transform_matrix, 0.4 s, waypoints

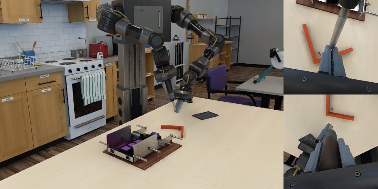R 503 -103 260, -15 39 -91, -37 -87 -32, 30. L 475 -28 116, 22 -59 -78, -94 -35 0, 2. Base. Camera 1646 -928 602, -84 48 -26, 50 87 -2
right matrix: 0.916 -0.372 -0.148 0.503 -0.291 -0.873 0.391 -0.103 -0.275 -0.315 -0.908 0.260; gripper: 0.030
left matrix: 0.270 -0.938 0.218 0.475 -0.727 -0.347 -0.592 -0.028 0.631 0.001 -0.776 0.116; gripper: 0.002
base: 0.000 0.000 0.000

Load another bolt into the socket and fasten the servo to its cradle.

right matrix: 0.916 -0.372 -0.150 0.503 -0.290 -0.873 0.393 -0.103 -0.277 -0.317 -0.907 0.261; gripper: 0.000
left matrix: 0.269 -0.938 0.218 0.476 -0.727 -0.347 -0.593 -0.026 0.632 0.001 -0.775 0.118; gripper: 0.000
